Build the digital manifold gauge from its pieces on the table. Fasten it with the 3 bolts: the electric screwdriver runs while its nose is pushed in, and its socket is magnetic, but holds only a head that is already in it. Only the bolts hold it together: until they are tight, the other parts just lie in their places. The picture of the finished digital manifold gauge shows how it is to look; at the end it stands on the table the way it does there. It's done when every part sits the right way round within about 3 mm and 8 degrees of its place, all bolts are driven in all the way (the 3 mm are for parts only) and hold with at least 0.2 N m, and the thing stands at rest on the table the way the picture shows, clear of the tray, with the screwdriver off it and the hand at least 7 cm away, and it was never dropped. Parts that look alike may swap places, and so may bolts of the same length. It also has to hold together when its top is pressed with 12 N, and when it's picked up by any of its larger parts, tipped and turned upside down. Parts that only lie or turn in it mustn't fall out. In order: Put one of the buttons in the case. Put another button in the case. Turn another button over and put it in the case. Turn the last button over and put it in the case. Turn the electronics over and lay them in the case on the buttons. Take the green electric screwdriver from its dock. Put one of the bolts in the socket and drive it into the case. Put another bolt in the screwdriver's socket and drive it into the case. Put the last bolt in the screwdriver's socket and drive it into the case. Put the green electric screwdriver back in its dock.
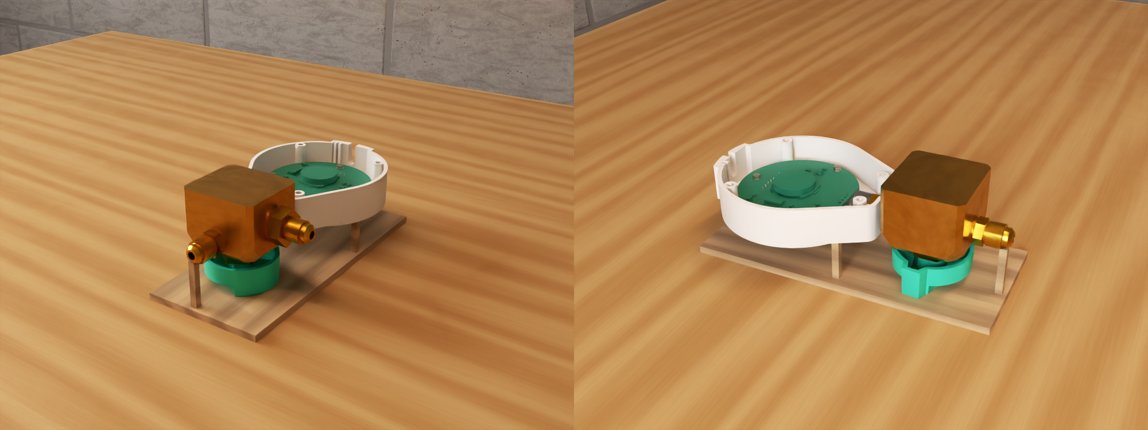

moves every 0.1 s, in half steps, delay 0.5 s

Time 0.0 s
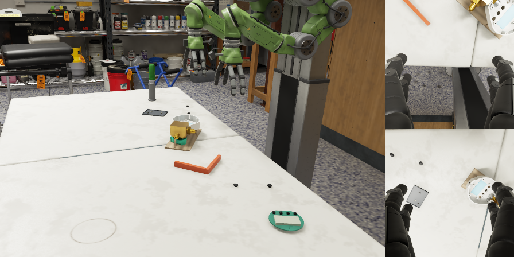C521 R504578652500600501536501407126t518426647i518574647m482574647r482426647e565543690 L536577578500600500465500594126t518574647i518426647m482426647r482574647e606541599

R502500500 L502500500
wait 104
Le504492501
Re502492502
hold
Le502492500
hold
hold
hold
hold
hold
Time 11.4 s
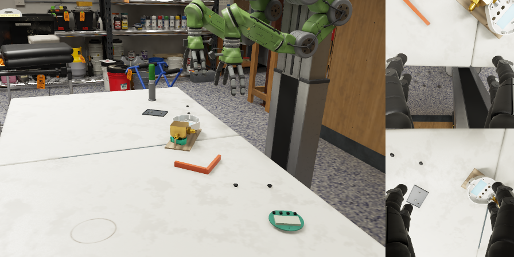C521 R504578652500600501536501407126t518426647i518574647m482574647r482426647e565542690 L536577578500600500465500594126t518574647i518426647m482426647r482574647e606539599

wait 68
L498500500
L479512492e475520491
L456526484
L433538476
L425544466500496500500t500497500i500503500m500503500r500497500
R500500500 L442550449500478502500t500495500i500505500m500505500r500495500e443522477
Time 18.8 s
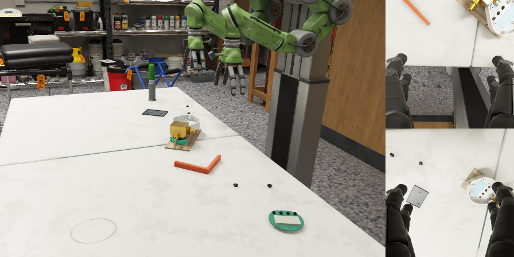C521 R504578652500600501536501407126t518426647i518574647m482574647r482426647e565542690 L536577578500600500465500594126t518574647i518426647m482426647r482574647e606539599

L468554431499456504500t500493500i500507500m500507500r500493500
L497552418497440504500t500489500i500510500m500510500r500490500
L516548411498432502500t500490500i500511500m500511500r500489500
L529548408498430502500t500492500i500511500m500511500r500489500
L535550407498430502500t500495500i500511500m500511500r500489500
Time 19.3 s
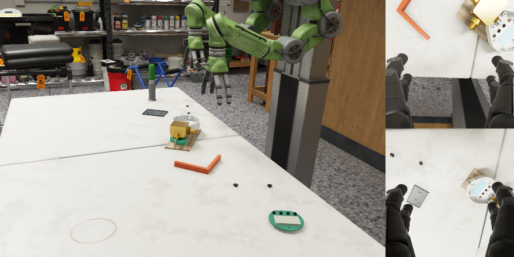C521 R504578652500600501536501407126t518426647i518574647m482574647r482426647e565542690 L521586572501600500462500593126t518572647i518428647m482428647r482572647e593545595

L537550407498432502500t500495500i500511500m500511500r500489500
L539548408498434502500t500494500i500511500m500511500r500489500
L541544408498438500500t500493500i500511500m500511500r500489500
L543542410496440499500t500492500i500511500m500511500r500489500
L540540414496446499500t500492500i500512500m500512500r500488500
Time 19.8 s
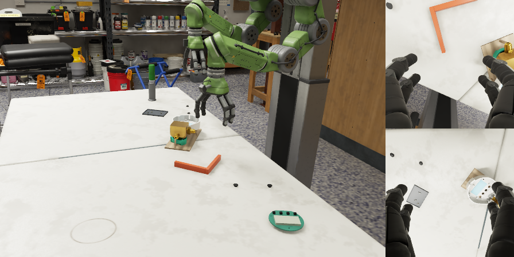C521 R504578652500600501536501407126t518426647i518574647m482574647r482426647e565542690 L522600549501600500419500558099t518558647i518443647m482443647r482557647e586552590

L535540421498456502500t500491500i500512500m500512500r500488500
L528532434498468502500t500491500i500512500m500512500r500488500
L523522451498478500500t500491500i500512500m500512500r500488500e496496475
L515510474498488500500t500488500i500512500m500512500r500487500
Lt500488500i500506500m500506500r500494500
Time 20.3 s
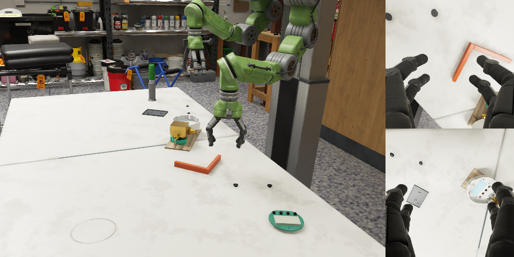C521 R504578652500600501536501407126t518426647i518574647m482574647r482426647e565542690 L532613525501600500400501504072t518548647i518460647m482460647r482540647e584558581

Lt500487500i500505500m500505500r500495500
Lt500497499i500503499m500503499r500497499
Lt500492497i500515495m500515495r500485495
L500500502t500483493i500528488m500528488r500472488
Lt500474489i500536480m500536480r500464480
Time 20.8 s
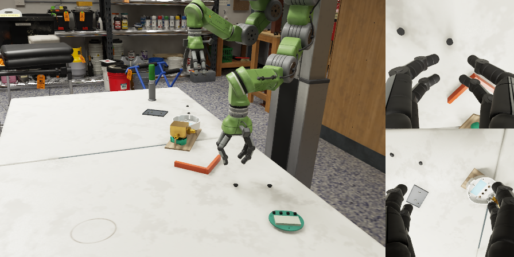C521 R504578652500600501536501407126t518426647i518574647m482574647r482426647e565542690 L537619511501600501402501482039t518532647i518477647m482477647r482522647e582558573

Lt500480492i500524486m500524486r500476486
Lt500508505i500480508m500486505r500514505
Lt500508505
hold
hold
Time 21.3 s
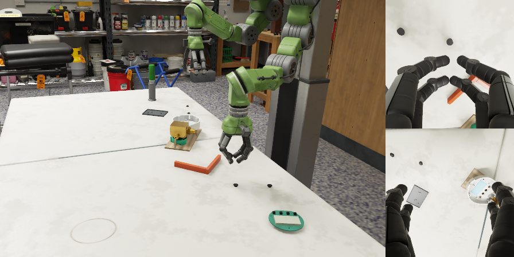C521 R504578652500600501536501407126t518426647i518574647m482574647r482426647e565542690 L537619511501600500402501482010t518518644i518492642m482492642r482508642e582558574

hold
hold
hold
hold
hold
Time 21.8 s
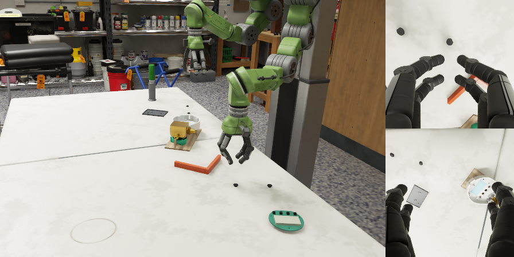C521 R504578652500600501536501407126t518426647i518574647m482574647r482426647e565542690 L537619511501600500402501482020t518519647i518483646m482482646r482517646e582558574

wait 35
L502502500
L502516498498506500500
L503530494498512500500
L505544493500520502500
L508550491500522502500
L508544491498518502500
L507530495498512500500
L504514499
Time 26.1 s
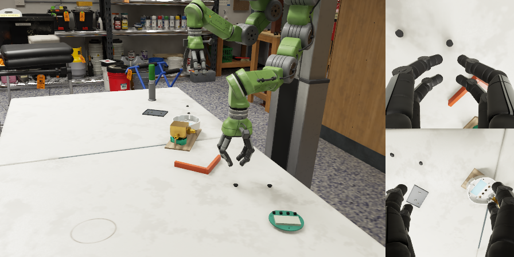C521 R504578652500600501536501407126t518426647i518574647m482574647r482426647e565542690 L537622511501600499401501485022t518519647i518481646m482481646r482519646e582558574

hold
L502498502500502502500
hold
L502498502500500500500
hold
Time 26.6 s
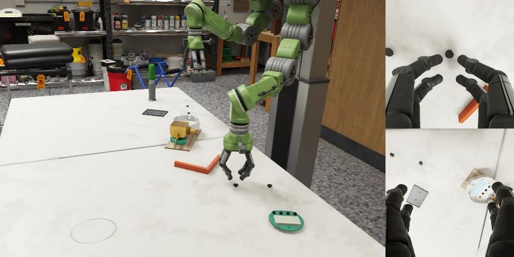C521 R504578652500600501536501407126t518426647i518574647m482574647r482426647e565542690 L538633509501600499400501500022t518519647i518481646m482481646r482519646e582560572

hold
hold
hold
hold
hold
hold
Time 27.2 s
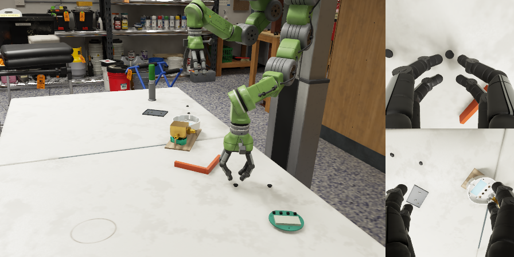C521 R504578652500600501536501407126t518426647i518574647m482574647r482426647e565542690 L538633509500600499400500501022t518519647i518481646m482481646r482519646e582560572

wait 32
L502502502
L502514502
L502524500
L502526500
L500518500
L502510502
hold
hold
hold
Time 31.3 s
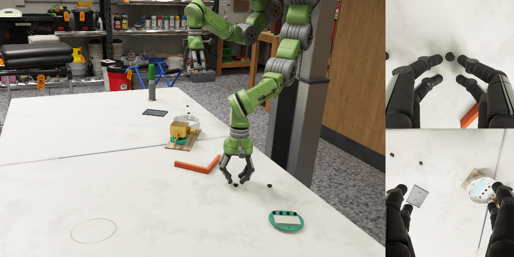C521 R504578652500600501536501407126t518426647i518574647m482574647r482426647e565542690 L538636509500600500400500501022t518519647i518481646m482481646r482519646e582561572

hold
L502498502m500500501
L502494502t500499500r500500501
L502492502t500495500i500504500m500504500r500496500
Lm500506500r500495500
Lt500495500i500504500m500506500r500495500
Lt500495500i500504500m500505500r500495500
Lt500495500i500504500m500506500r500495500
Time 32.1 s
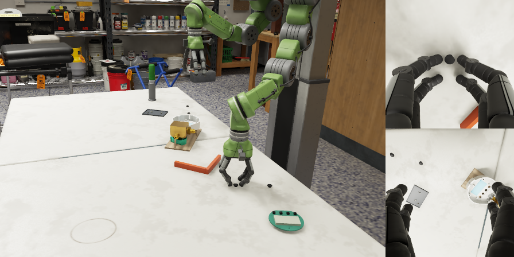C521 R504578652500600501536501407126t518426647i518574647m482574647r482426647e565542690 L538638508500600499400500501022t518519647i518481646m482481646r482519646e582561571

Lt500495500i500504500m500506500r500495500
Lt500495500i500505500m500506500r500495500
Lt500495500i500505500m500506500r500495500
Lt500496500i500505500r500495500
Lt500499499i500502499m500502499r500498499
